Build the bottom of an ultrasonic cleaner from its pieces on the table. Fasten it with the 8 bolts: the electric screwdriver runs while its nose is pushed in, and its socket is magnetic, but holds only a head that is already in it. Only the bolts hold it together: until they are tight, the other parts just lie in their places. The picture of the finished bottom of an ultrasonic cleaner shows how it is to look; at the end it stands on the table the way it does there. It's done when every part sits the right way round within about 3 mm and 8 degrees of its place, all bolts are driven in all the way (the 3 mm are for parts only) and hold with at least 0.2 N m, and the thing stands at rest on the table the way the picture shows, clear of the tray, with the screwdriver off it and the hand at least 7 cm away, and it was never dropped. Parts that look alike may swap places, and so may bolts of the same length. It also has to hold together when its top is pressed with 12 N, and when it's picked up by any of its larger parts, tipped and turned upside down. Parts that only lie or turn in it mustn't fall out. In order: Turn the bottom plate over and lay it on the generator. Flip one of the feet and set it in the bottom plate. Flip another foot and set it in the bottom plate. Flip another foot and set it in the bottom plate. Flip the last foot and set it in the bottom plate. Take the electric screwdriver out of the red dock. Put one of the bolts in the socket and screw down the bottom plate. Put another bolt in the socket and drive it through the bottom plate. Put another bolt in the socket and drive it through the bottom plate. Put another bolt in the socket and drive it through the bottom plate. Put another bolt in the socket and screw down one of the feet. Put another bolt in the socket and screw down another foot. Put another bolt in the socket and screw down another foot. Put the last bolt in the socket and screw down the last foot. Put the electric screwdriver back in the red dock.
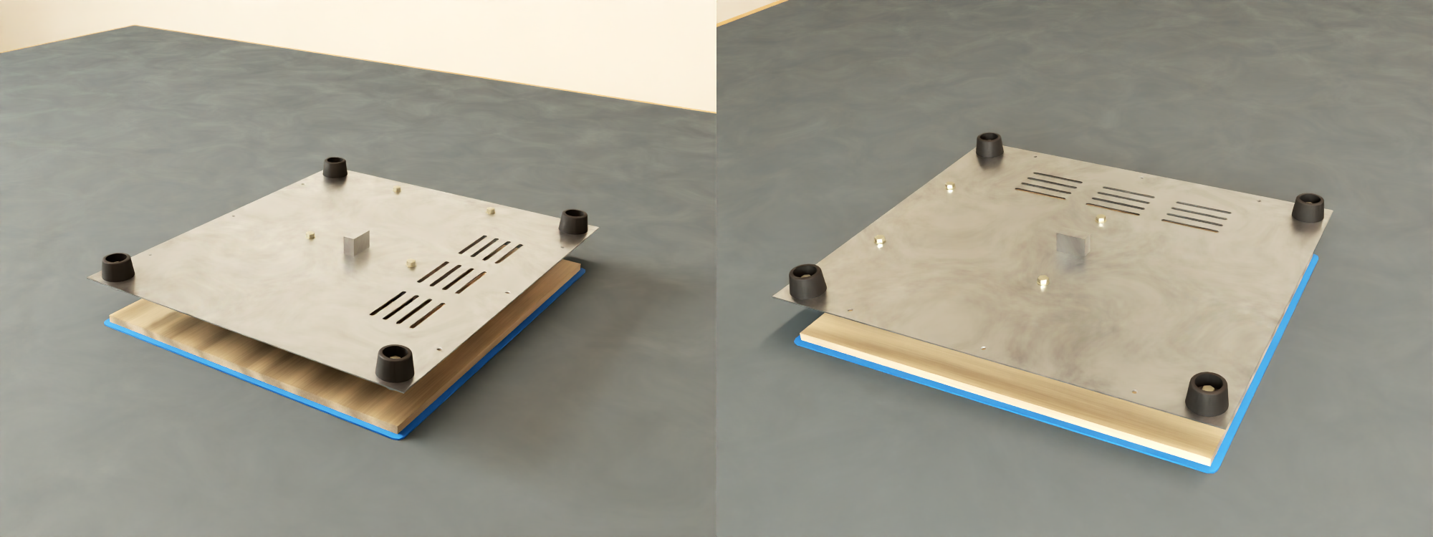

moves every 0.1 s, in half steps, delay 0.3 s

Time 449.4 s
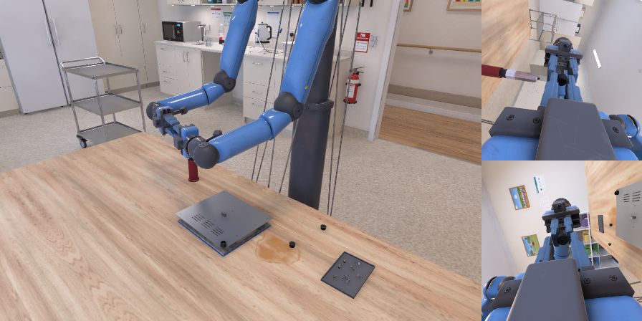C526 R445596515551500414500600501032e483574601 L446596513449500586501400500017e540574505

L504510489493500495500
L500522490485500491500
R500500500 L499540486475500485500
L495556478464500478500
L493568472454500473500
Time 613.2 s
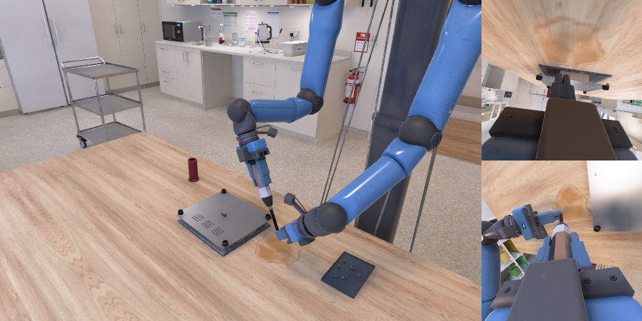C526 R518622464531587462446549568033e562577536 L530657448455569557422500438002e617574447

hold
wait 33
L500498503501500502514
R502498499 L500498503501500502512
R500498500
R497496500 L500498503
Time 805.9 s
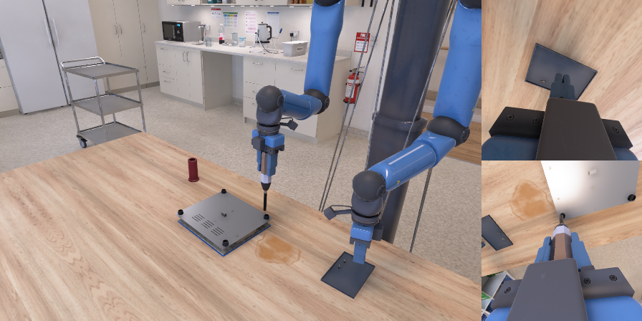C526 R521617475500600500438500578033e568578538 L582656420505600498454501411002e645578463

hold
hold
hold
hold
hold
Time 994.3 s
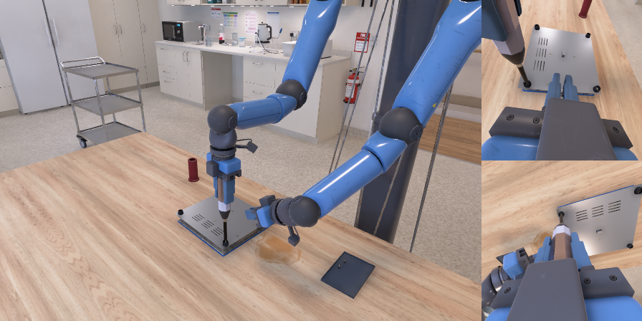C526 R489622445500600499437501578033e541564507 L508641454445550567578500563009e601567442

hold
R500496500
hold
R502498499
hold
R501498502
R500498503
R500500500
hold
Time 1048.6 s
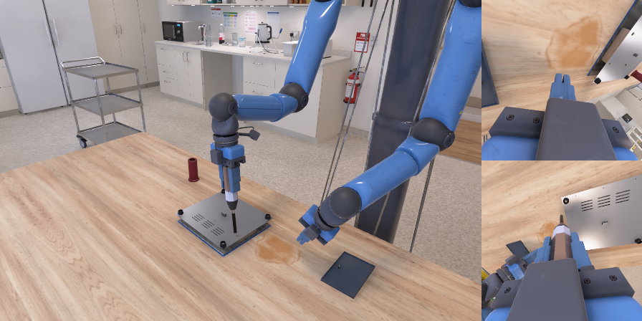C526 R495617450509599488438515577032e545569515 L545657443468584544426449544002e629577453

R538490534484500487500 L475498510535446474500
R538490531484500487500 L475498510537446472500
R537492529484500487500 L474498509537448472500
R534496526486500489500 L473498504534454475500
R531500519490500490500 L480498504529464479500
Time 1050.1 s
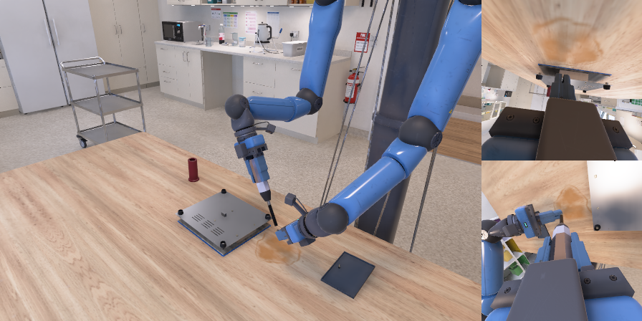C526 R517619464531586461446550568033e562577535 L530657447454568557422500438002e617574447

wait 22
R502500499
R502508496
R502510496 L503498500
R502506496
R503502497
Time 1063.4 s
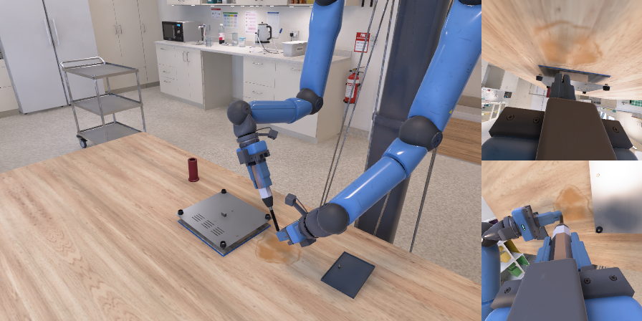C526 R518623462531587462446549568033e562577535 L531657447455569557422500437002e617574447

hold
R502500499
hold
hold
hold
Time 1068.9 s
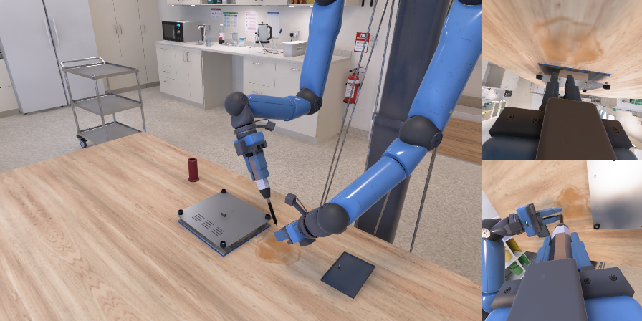C526 R516617465531586461446550568033e561577536 L530656448454568557422500438015e617574447

R477498535508500506500 L516490495472536520506
R476498540508500506500 L519492492468542524500
R474496544509500508500 L523498494466546525500
R473496546509500508500 L525502493465550526500
R471498547509500508500 L525502490465554526500
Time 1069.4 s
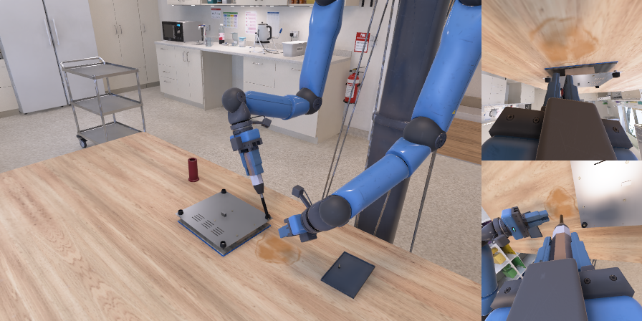C526 R511617472527590466444543570033e561577536 L533653446458573554411479459011e621576449

R473500546511500507500 L525502490465554523500
R474500544511500507500 L521502491467552522500
R474500544509500508500 L521502491467554522500
R476500543509500508500 L524500491467558522500
R476500543509500508500 L524500491468558521500
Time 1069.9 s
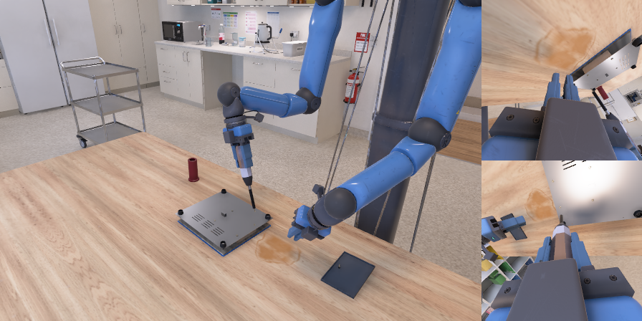C526 R503617486520595476441531574033e561577537 L540654444465581547415451521011e627577452

R474500547510500510500 L525502493471558518500
R472500548512500508500 L526502491473558517500
R474500547511500507500 L525500490471560518500
R473500546509500508500 L525502490471564518500
R473498543509500508500 L526504491471566516500
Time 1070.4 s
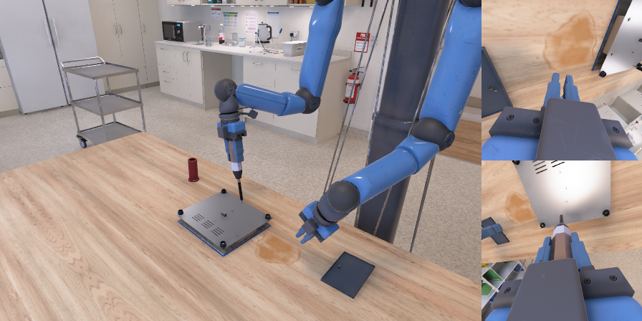C526 R496618497513598484439521577033e561577538 L546654441472587540448451570011e630577454

R472496541509500508500 L525502490473564514500
R475496542509500508500 L525500490477560513500
R478498539509500508500 L527500488478562511500
R478498533508500506500 L527502488478566511500
R480500526507500505500 L525502490479566509500
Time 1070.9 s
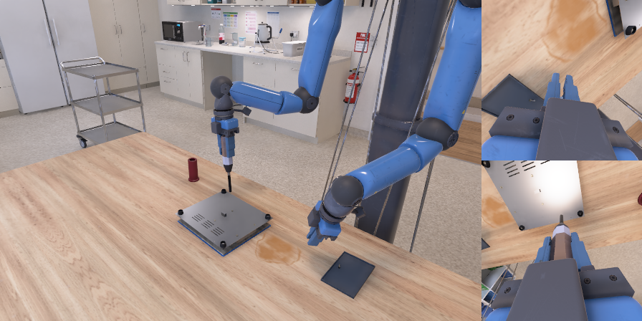C526 R488618511505600494438508578033e559577539 L554655438480593530513472595011e634578456

R487502519505500503500 L525502490481564508500
R495502512 L525500490482564507500
R499500506501500502500 L525500490481566505500
L527500488483566504500
L525500490485564504500
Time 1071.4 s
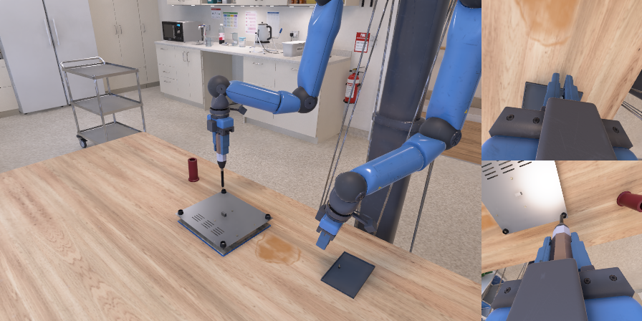C526 R483619517501600499438501578033e558577539 L561655435488597522569492572011e637578458

L524500488486566501500
R500498500 L525500490486570501500
L524502491487566500500
L521506491489560499500
L518510490492550499500
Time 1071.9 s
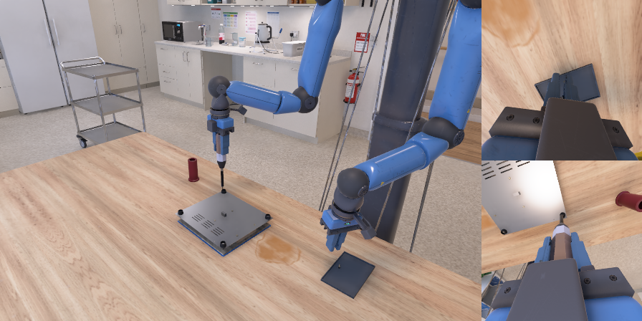C526 R483619518500600499437501578033e558577539 L567655433496599513597501523011e639578459

L515516493493540498500
L509520495496528498500
L504520499499516498500
L503516500
L501512502
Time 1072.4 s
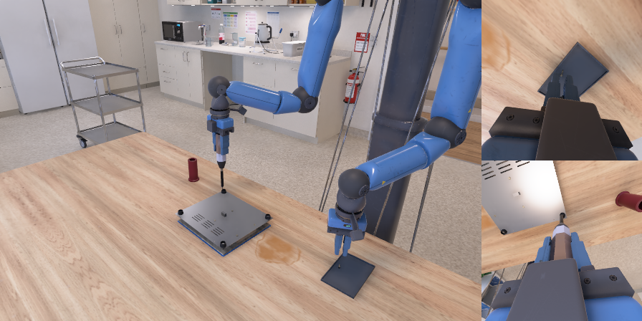C526 R483619518500600499437501578033e558577539 L573659430501600506596500472011e641578460

L500508503498500501500
hold
hold
hold
hold
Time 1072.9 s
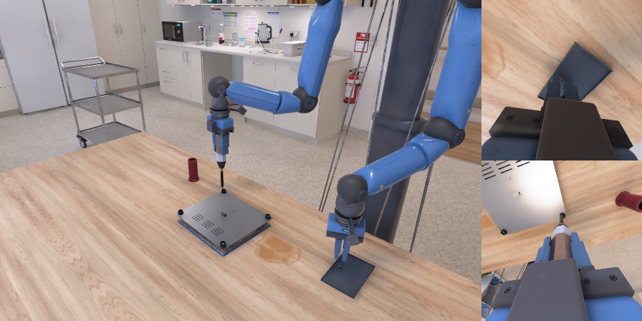C526 R483619518500600499437501578033e558577539 L573662431502600505595500470011e640578460

hold
hold
hold
hold
hold
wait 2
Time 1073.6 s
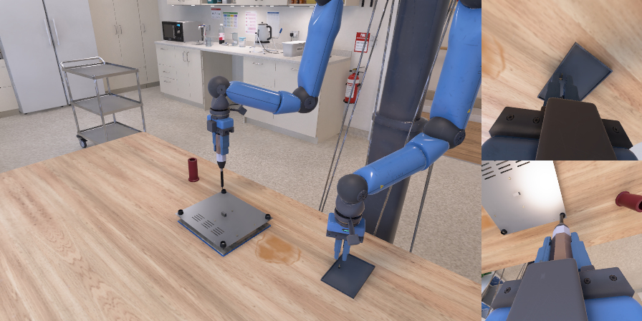C526 R483619518500600499437501578033e558577539 L573662431502600505595500470011e640578460

hold
hold
hold
hold
hold
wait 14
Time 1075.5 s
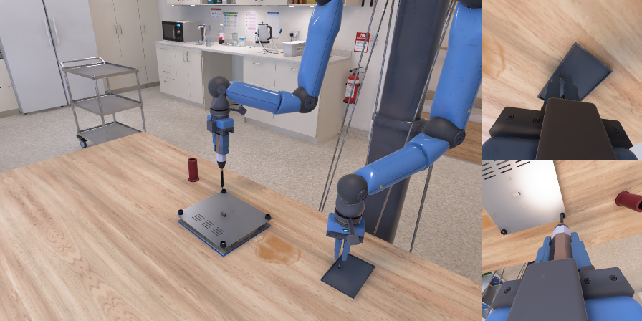C526 R483619518500600499437501578033e558577539 L573662431502600505595500470011e640578460

hold
hold
hold
hold
hold
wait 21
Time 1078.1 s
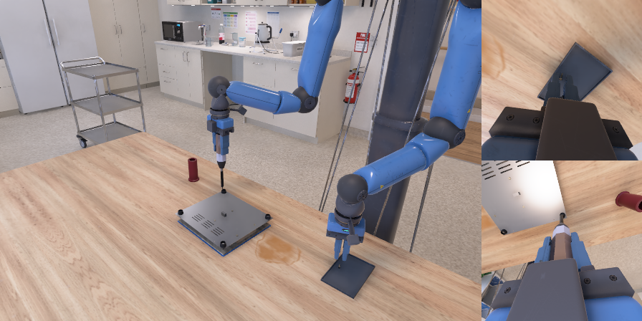C526 R483619518500600499437501578033e558577539 L573662431502600505595500470011e640578460

hold
hold
hold
hold
hold
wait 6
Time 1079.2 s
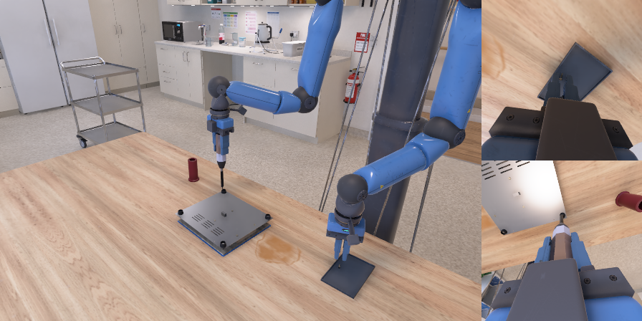C526 R483619518500600499437501578033e558577539 L573662431502600505595500470011e640578460

hold
hold
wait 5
R501498502 L500500497
R506498508 L498504488500502500500
R510500512 L496508480500504500500
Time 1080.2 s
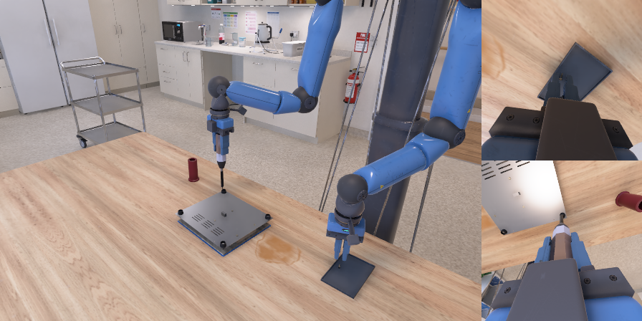C526 R483619518500600499437501578033e558577539 L573662431502600505595500470011e640578460

R506504508 L495512478500504500500
R504506502 L496514483500504500500
R503506500 L497518487500504500500
R502506499 L498520491
R500504500 L499518496
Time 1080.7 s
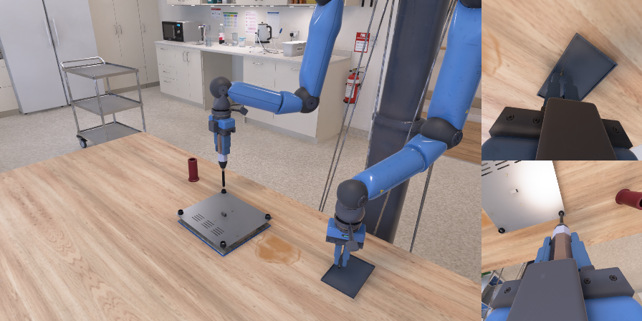C526 R485621519500600499437501578033e560577540 L572665426502600505594500467011e637578458

R500502500 L499512498
L498508501
L500506503
L500504500
L500502500
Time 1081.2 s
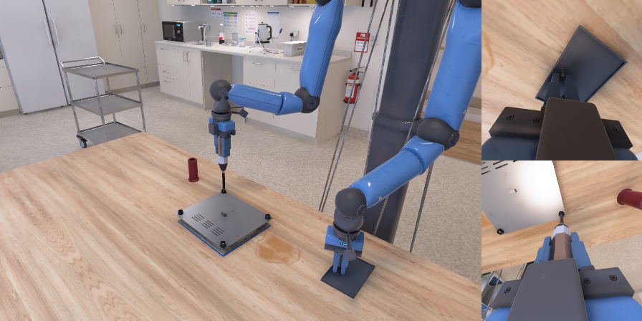C526 R484622519501600499437501578033e560577540 L571669425502600505594500466011e634578457

hold
L500500500500502500496
hold
hold
hold
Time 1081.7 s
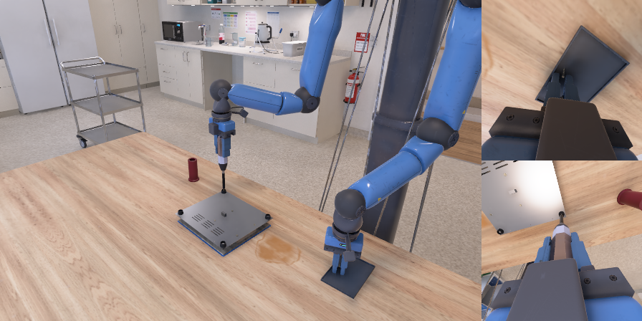C526 R484622519500600499437501578033e560577540 L571670425502600505594500466011e634578456

hold
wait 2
L503498500
L504496499
L506494495
L508496491
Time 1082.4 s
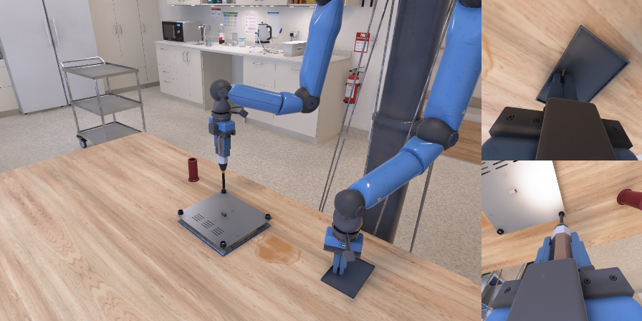C526 R484622519500600499437501578033e560577540 L571670425502600505594500465006e634578456

L508500488
L510502487
L508502488
L503502495
L502502499500500500504
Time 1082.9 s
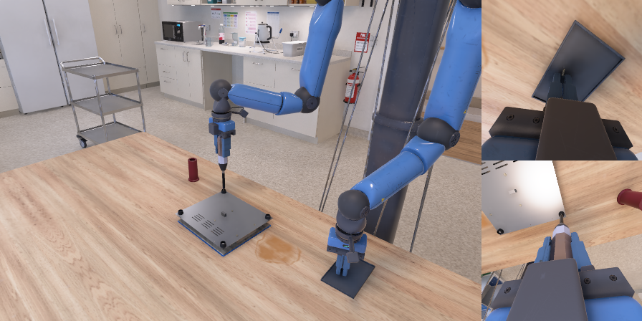C526 R484622519500600499437501578033e560577540 L573669423502600505594500465006e635578456

L500500500
hold
hold
hold
hold
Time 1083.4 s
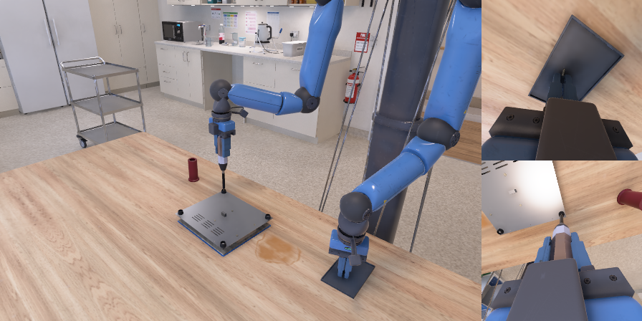C526 R484622519500600499437501578033e560577540 L573670422502600505594500465010e634578456

L502498506
L506498513
L510498518
L508498519
L508500519
L508500519
L506500513
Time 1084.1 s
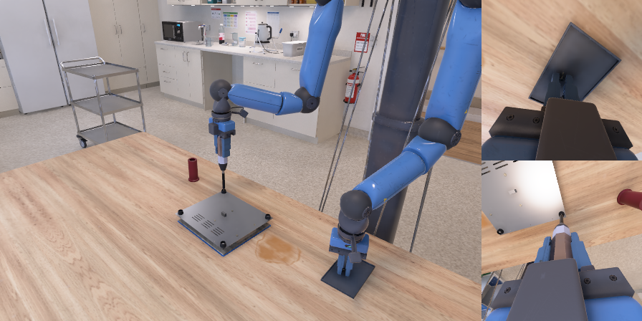C526 R484622519500600499437501578033e560577540 L575670425502600505594500465010e637578458

L504504505
hold
hold
hold
hold
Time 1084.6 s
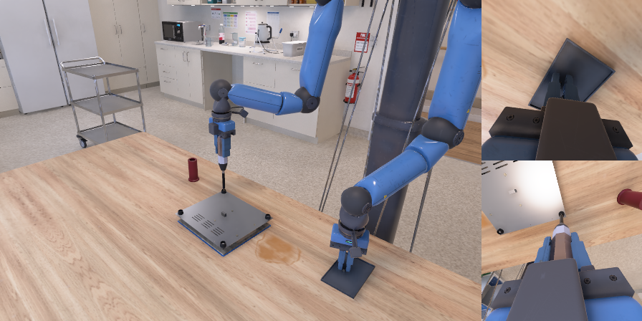C526 R484622519500600499437501578033e560577540 L576670428502600505594500465010e639578459

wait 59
R500498497 L500502500500500500490
hold
hold
L503502500
hold
R500498500
L501502502
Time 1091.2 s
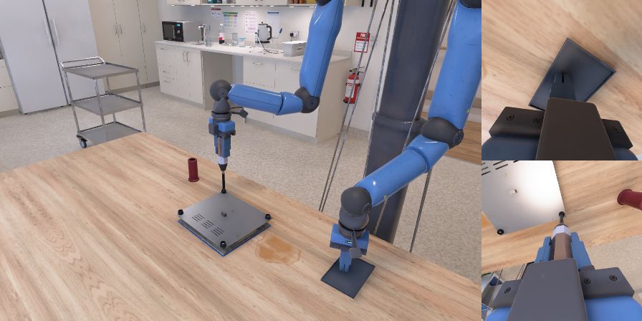C526 R484623519500600499437501578033e560577540 L576670428502600505594500465002e639578459

R500498500
hold
R500500500
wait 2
R500502500 L501500502
R501504502 L501498502
L500492500
L500484500
L500478500
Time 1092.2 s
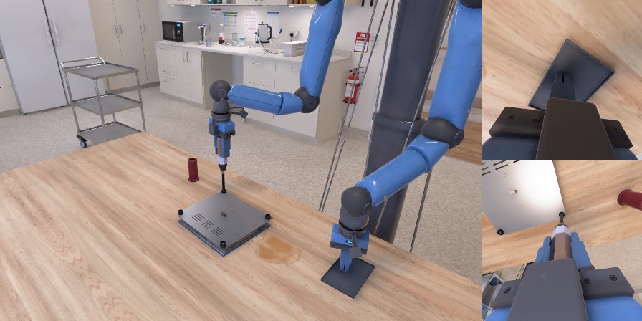C526 R484623519500600499437501578033e560577540 L576670428502600505594500465002e639578459

L498472501
L498466501
L497466500
L499470498
L499472498
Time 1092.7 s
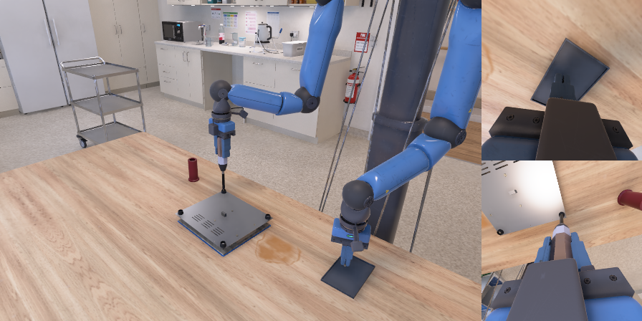C526 R484623519500600499437501578033e560577540 L576664428502600505594500465002e641578460

L500478500
L501486502
L501492502
hold
L500500500
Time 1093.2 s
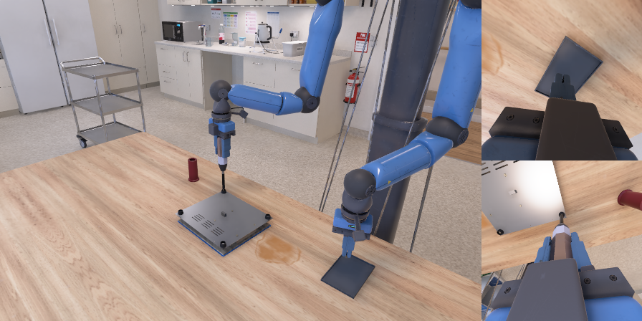C526 R484623519500600499437501578033e560577540 L576657428502600505594500465002e643578461

hold
hold
hold
hold
hold
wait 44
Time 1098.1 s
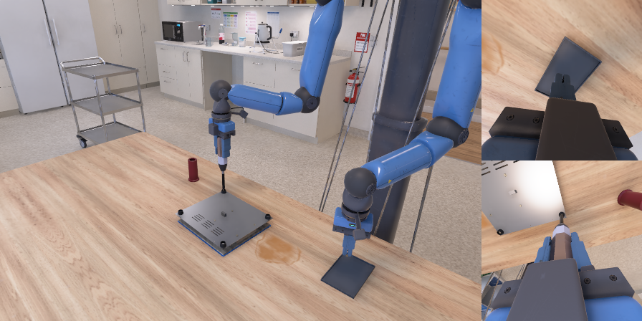C526 R484623519500600499437501578033e560577540 L576656428502600505594500465002e643578461

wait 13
R500498500
R500496500
R500496500
hold
hold
R501496502
R501496502
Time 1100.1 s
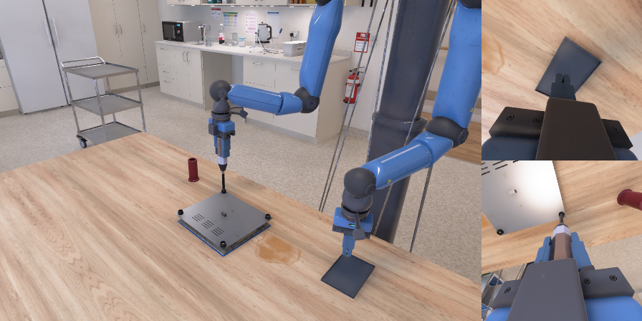C526 R484623519501600499437501578033e560577540 L576656428502600505594500465002e643578461

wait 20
R500498500
hold
hold
hold
R500500500
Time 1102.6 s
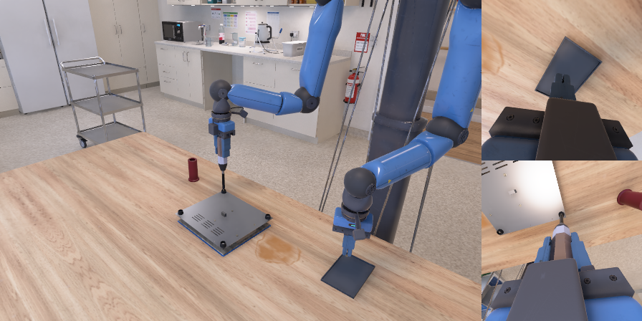C526 R484623519500600499437501578033e560577540 L576656428502600505594500465002e643578461

hold
hold
R502498499
R502500499
hold
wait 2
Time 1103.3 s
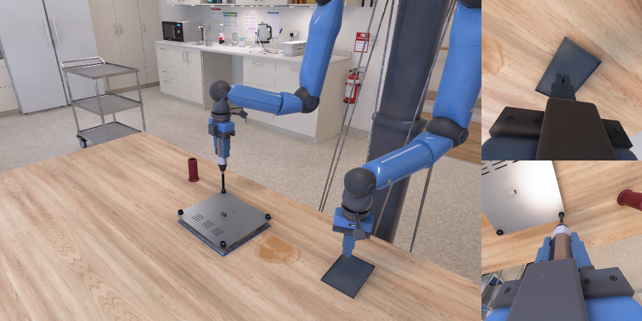C526 R484623519500600499437501578033e560577540 L576656428502600505594500465002e643578461

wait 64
R501500502
R503500500
R503500500
hold
R500498500
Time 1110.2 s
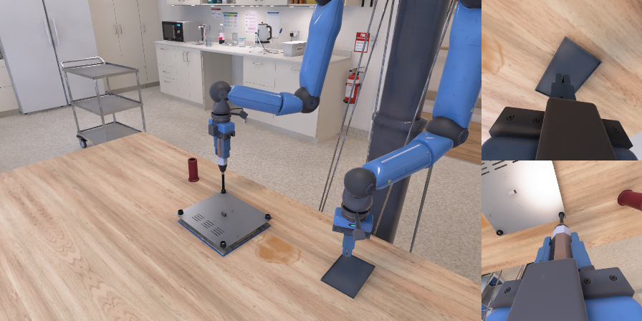C526 R484624519500600499437501578033e560577540 L576656428502600505594500465002e643578461

hold
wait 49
R501500502
hold
R503502500
R500504500
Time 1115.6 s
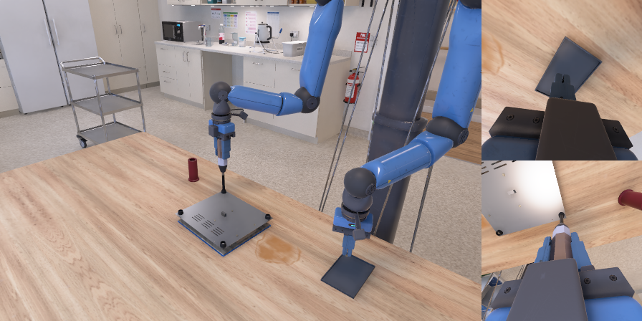C526 R484624519500600499437501578033e560577540 L576656428502600505594500465002e643578461

R500508500
R501510502
hold
hold
hold
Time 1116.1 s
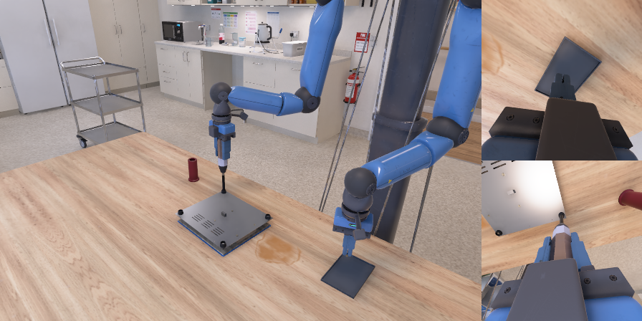C526 R484625519500600499437501578033e561577540 L576656428502600505594500465002e643578461

hold
hold
R503506503
hold
hold
